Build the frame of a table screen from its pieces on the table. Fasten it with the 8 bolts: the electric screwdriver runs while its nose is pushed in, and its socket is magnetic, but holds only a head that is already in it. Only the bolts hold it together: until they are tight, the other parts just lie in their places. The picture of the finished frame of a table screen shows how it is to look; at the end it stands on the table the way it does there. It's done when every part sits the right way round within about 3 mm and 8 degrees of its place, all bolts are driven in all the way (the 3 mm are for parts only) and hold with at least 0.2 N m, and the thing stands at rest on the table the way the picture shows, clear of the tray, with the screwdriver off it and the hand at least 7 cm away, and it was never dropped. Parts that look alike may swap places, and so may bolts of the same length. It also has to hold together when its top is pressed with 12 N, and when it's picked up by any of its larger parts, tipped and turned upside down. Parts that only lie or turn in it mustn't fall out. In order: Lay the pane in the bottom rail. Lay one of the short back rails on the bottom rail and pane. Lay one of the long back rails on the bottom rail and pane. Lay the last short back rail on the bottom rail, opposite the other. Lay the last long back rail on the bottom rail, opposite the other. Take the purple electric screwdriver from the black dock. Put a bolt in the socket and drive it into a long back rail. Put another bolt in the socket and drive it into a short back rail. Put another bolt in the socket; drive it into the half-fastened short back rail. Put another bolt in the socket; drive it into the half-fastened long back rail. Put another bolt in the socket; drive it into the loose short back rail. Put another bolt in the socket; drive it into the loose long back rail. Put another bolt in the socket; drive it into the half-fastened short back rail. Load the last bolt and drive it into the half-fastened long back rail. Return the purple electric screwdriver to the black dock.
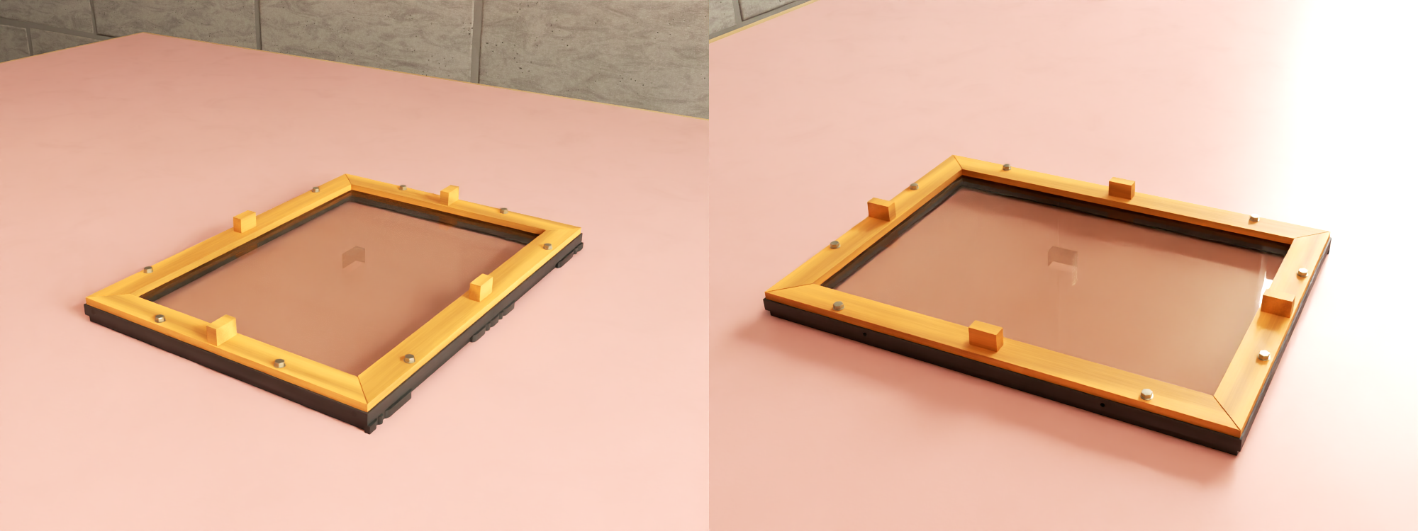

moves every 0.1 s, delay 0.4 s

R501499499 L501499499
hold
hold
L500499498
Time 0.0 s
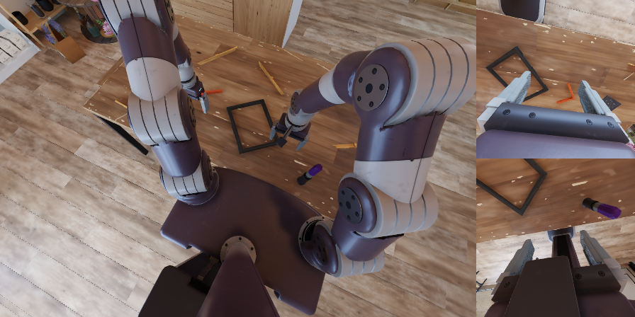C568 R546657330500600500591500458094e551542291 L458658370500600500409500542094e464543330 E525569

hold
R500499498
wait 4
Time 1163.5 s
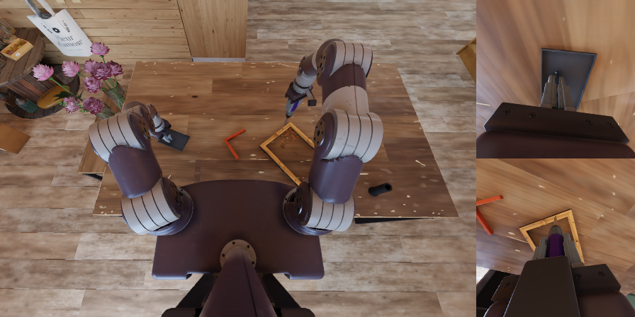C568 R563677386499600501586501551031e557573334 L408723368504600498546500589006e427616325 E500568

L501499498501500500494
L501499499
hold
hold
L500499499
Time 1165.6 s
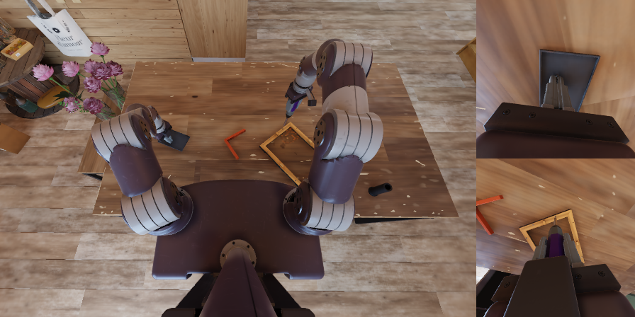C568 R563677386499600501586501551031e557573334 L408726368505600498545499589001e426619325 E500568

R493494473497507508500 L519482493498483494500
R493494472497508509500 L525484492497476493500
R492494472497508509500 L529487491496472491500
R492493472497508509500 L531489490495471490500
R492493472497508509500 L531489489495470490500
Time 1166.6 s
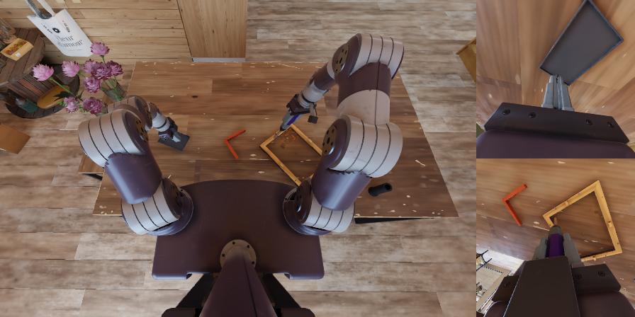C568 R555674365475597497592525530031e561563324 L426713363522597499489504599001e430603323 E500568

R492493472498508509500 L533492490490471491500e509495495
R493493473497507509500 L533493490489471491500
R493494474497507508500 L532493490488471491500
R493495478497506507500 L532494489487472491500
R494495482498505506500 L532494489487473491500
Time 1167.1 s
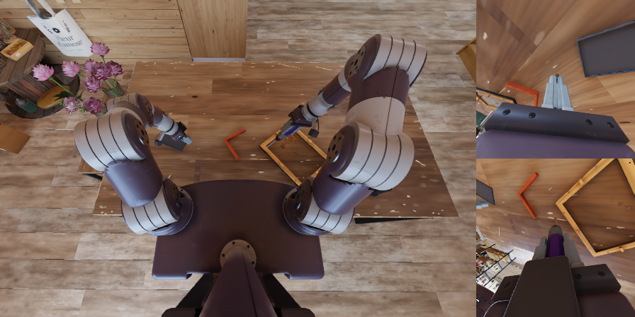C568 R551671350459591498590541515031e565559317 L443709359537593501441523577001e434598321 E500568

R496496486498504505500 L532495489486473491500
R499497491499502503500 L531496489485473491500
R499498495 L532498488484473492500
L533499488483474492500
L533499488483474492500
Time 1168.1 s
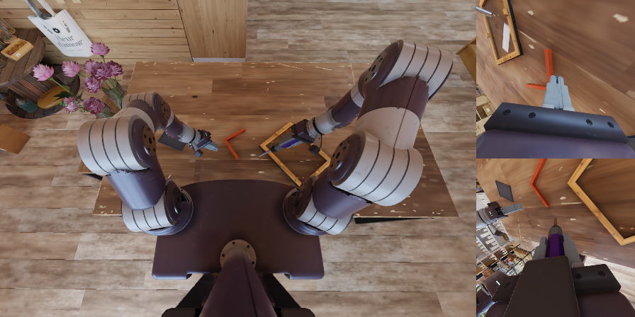C568 R547669336445583500583555500031e568557311 L477705348559580505423558474001e446594320 E500568

L535502487479477495500
L535503488478477496500
L535505488478478496500
L535506488478478497500
L531505489480480498500
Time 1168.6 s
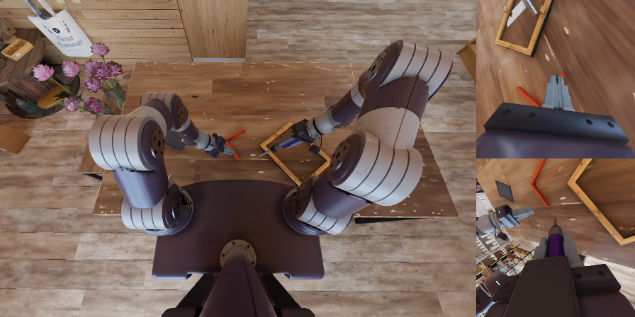C568 R547669336445583500583555500031e568557311 L495706343565576505452546426001e456595321 E500568

L525504489483484499500
L518503492489489499500
L511502495493493499500
L505500497
L501500498499499500500
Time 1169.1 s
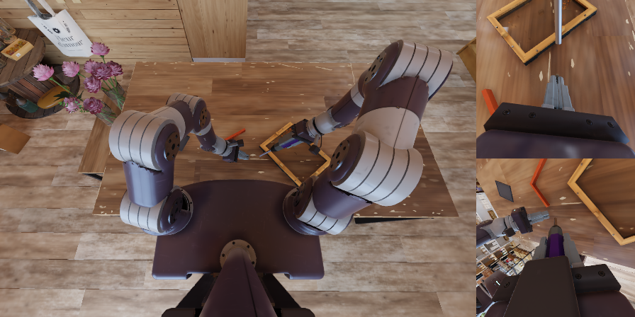C568 R547669336445583500583555500031e568557311 L513709337568573502489512401001e470598322 E500568

hold
hold
hold
hold
hold
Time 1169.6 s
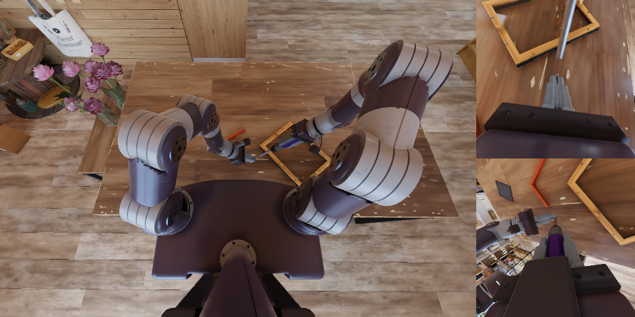C568 R547669336445583500583555500031e568557311 L519710335568573500501500400001e474600322 E500568

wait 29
R499499499
R498502498
R495505497
R493508497
R492510497
R492508496
R494505497
R496503498 L499498499
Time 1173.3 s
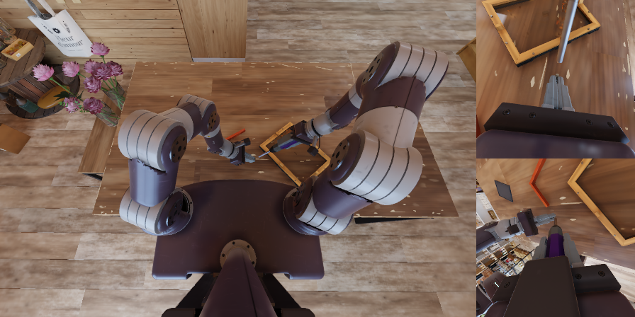C568 R545671336445583500583555500031e568558312 L519710335568573501501500400001e474600322 E500568

R497502499
R497501499
R498500499
hold
hold
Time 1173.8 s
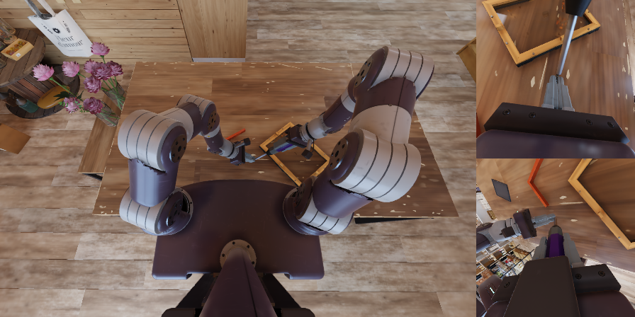C568 R542675335445583500583555500031e567561314 L519710335568573501501500400001e474600322 E500568

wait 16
R498499499
hold
R498498499
R498498500
R498498500
R498498499
hold
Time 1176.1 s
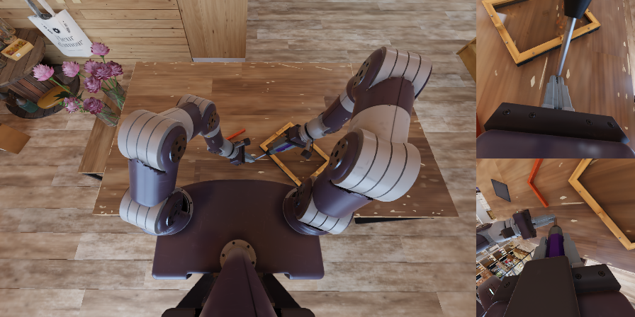C568 R542676335445583500583555500031e566562314 L519710335568573500501500400001e474600322 E500568

hold
R499499499500500501500
hold
hold
hold
hold
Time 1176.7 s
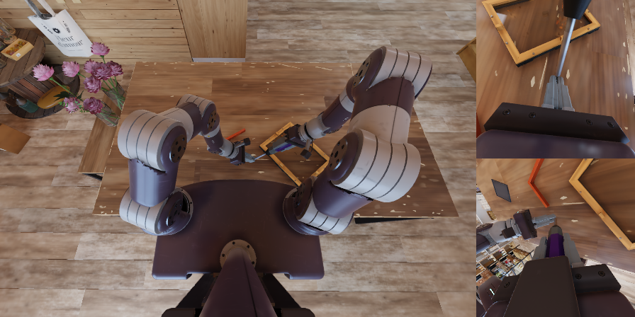C568 R542675335445583500583555500031e566562314 L519710335568573500501500400001e474600322 E500568

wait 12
R498498499501499501500
R498499499505494501500
R498499499509487501500
R499499499511484501500
R499499499511484501500
R499499499511484501500
R498499498511484501500
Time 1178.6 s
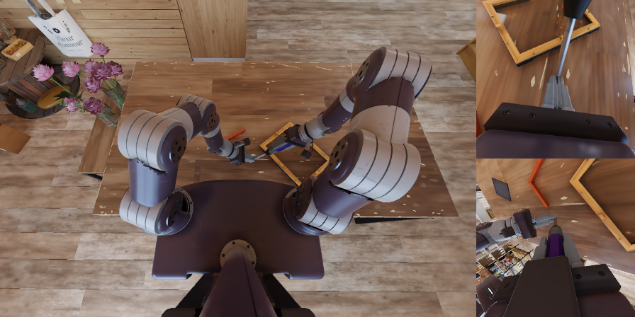C568 R542675335445583500583555505031e566562314 L519710335568573501501500400001e474599322 E500568

R498499499511484500500
R498499499511483500500
R499499499511483501500
R499499498511484501500
R499499498511484501500
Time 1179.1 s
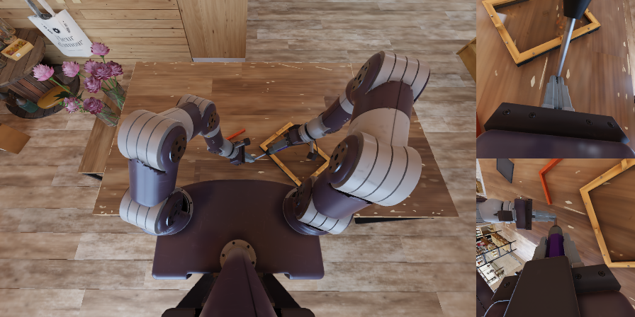C568 R542675335444583500576551539031e566563312 L519710335568573501501500400001e474600322 E500568

R498499498511483501500
R499499499511483500500
R498499499511484500500
R499499499510484500500
R499499499510485501500
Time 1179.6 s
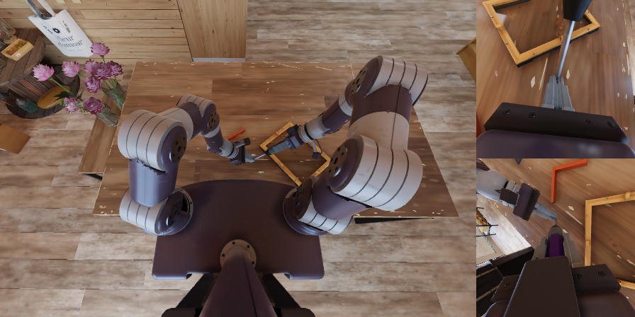C568 R542676335444583500560540569031e565564311 L519710335568573500501500400001e474599322 E500568

R499499498506490501500
R499499498502496500500
hold
hold
Re498503498
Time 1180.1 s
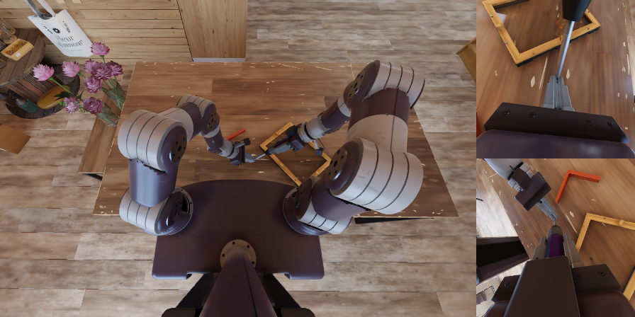C568 R542676335443582500535525590031e565565309 L519710335568573500501500400001e474600322 E500568

hold
hold
hold
R499499499
hold
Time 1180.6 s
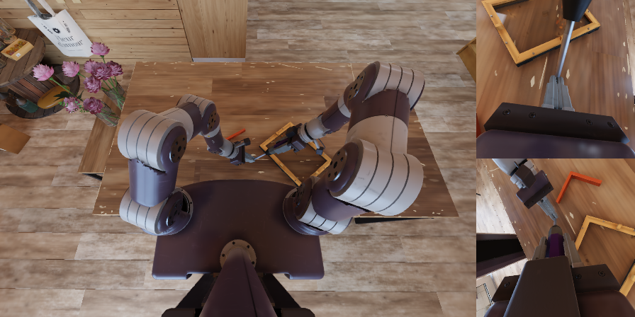C568 R542675335443582500532523592031e564565309 L519709335568573500501500400001e474599322 E500568

hold
hold
hold
hold
hold
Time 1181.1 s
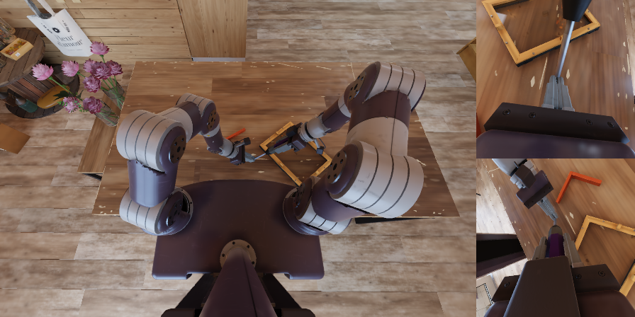C568 R541675335444583499532523592031e564564308 L519709335568573500501500400001e474599322 E500568

hold
hold
hold
hold
L500499499500500499514
L500499499500500499508
R499499499
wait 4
R501496499
R502495499
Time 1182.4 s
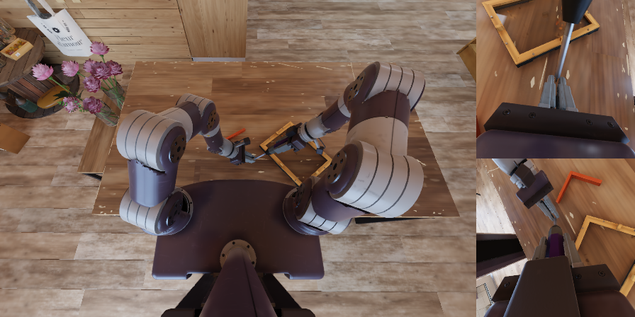C568 R541675335444583499532523592031e564564309 L519709335569573500501500400009e474599322 E500568

R504492499
R505490500500501500500
R508489504500502499500 L499499500
R511490509499503497500 L500499501
R514493516498505495500 L504500505500500501500
R516496521498507494500 L510500511
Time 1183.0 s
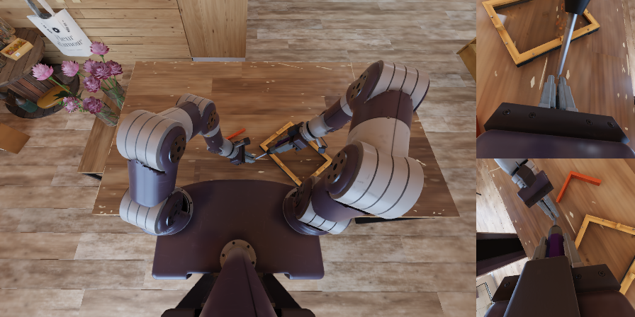C568 R543673335444583499532523592031e565563308 L519709335569573500501500400009e474599322 E500568

R517498524498508493500 L517499519500500502500
R518500525498509492500 L522500525500500503500
R518500526498510491500 L526500530501500503500
R518499527498509492500 L528500533501500503500
R518499526498509492500 L531499535501499503500
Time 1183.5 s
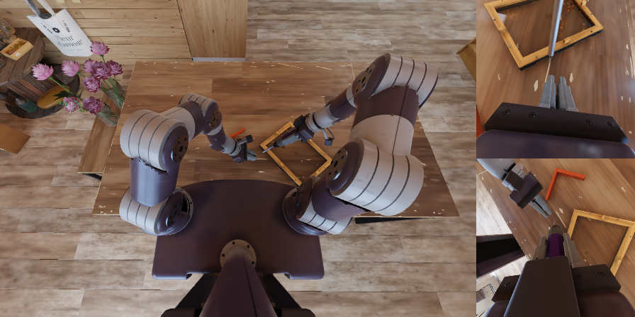C568 R550670343450587501542523588031e566561309 L522709339568573500501500400009e476599323 E500568

R518500525498509492500 L532498536500499503491
R517499525498509491500 L531498535500500503500
R517498525498509491500 L529498535501500503500
R517499526498510492500 L527499533501499503500
R517499526498510492500 L525500530501499503500
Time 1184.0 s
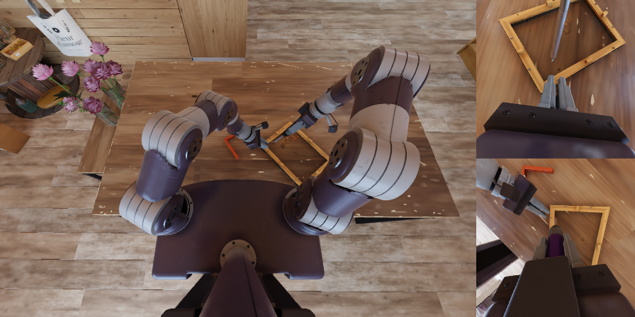C568 R560671358465594504560519578031e566562314 L538710356563577500501500400008e485602327 E500568

R517498526498509491500 L520503523
R517498526498509491500 L514506517501500501500
R517498525498509492500 L507509509
R517499523498509492500 L502510504501499500500
R514501519499507493500 L500509500
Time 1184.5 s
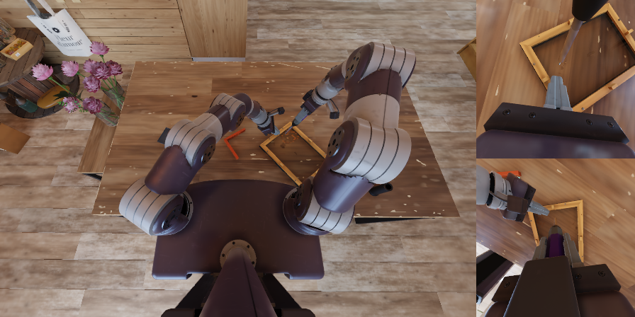C568 R570672372481598504575512566031e566565322 L553710373559581500500499400000e493612332 E500568

R511504515499506494500 L499507499
R507507510500504496500 L499504498
R503508505500502498500 L499502499
R501506501 L499501499
R500503499 L499500499
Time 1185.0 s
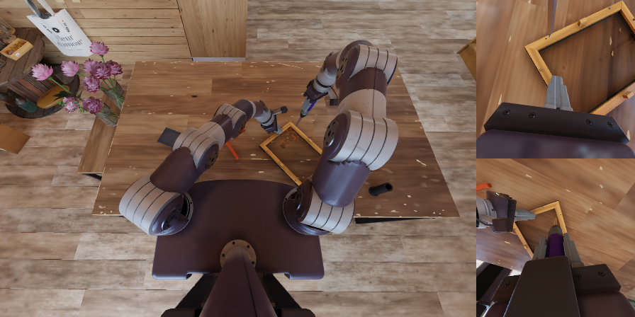C568 R579673384495600501585503553031e566572329 L556715377558582500501500400000e494623332 E500568

hold
R499499499
hold
hold
hold
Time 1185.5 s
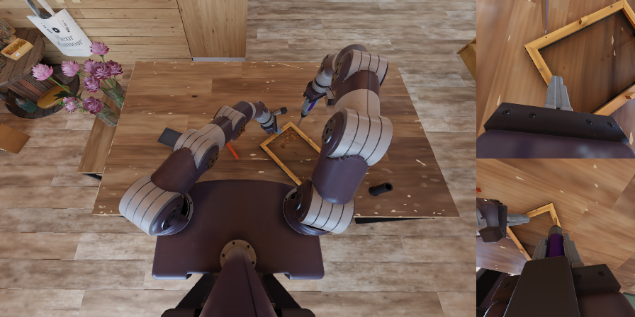C568 R581677387498600501586501550031e567578333 L556716377558581500501500400000e494625332 E500568

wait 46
R500500499
R501503499
R501505499
R500506499
R499506499
R499504499
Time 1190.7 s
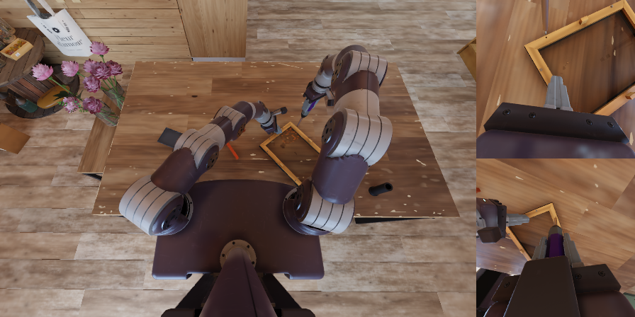C568 R581678387498600501586501551031e567578333 L556716377558581500501500400000e494625332 E500568

R499501499
R499500499
hold
hold
hold
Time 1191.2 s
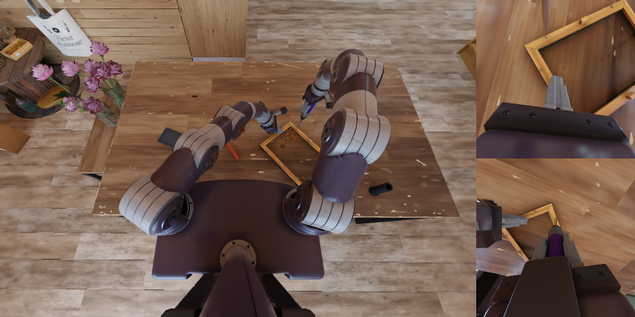C568 R582682387498600501586501551031e567581334 L556716377558581500501500400000e494625332 E500568

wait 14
R499498499
hold
R499498498
hold
R500498498
hold
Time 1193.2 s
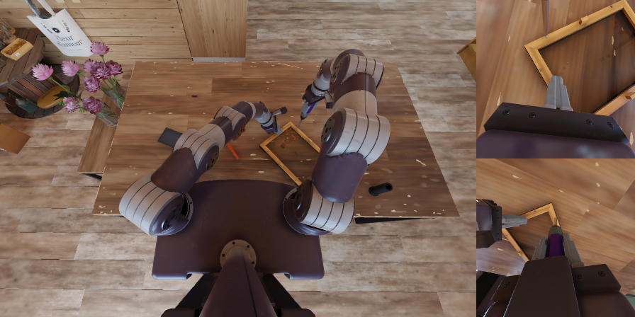C568 R582682387498600501586501551031e567581334 L556716378558581501501500400000e494625332 E500568

hold
R499498499500500499500
hold
hold
hold
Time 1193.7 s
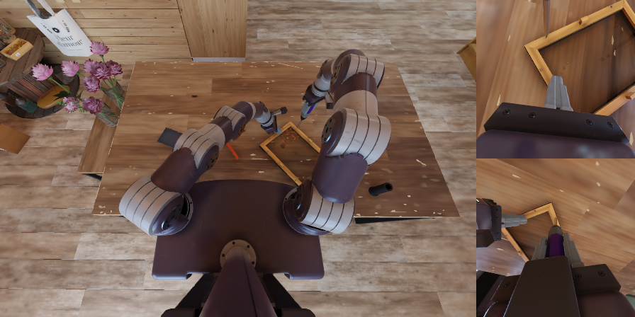C568 R582682387498600501586501551031e568581333 L556716377558581500501500400000e494625331 E500568

hold
hold
hold
hold
hold
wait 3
